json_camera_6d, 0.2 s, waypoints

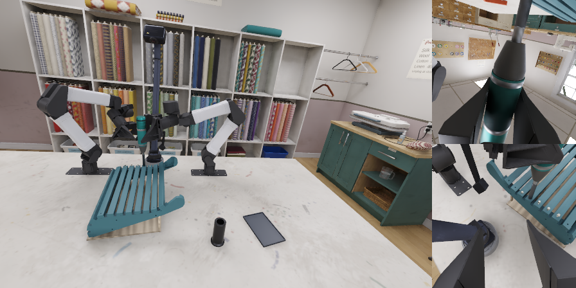R -387 -42 961, 62 78 -10, -41 20 -89, 62. L -326 -17 841, -64 33 -70, 77 29 -57, 37. Camera 556, 11 -92 -37
{"right": {"position": [-0.387, -0.042, 0.961], "rotation": [0.674, -0.591, -0.443, -0.407, 0.203, -0.890], "gripper": 0.062}, "left": {"position": [-0.326, -0.017, 0.841], "rotation": [-0.019, 0.898, 0.440, 0.769, 0.295, -0.567], "gripper": 0.037}}

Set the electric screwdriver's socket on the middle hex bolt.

{"right": {"position": [-0.387, -0.042, 0.961], "rotation": [0.675, -0.590, -0.444, -0.408, 0.203, -0.890], "gripper": 0.062}, "left": {"position": [-0.325, -0.017, 0.840], "rotation": [-0.019, 0.898, 0.440, 0.770, 0.294, -0.566], "gripper": 0.027}}
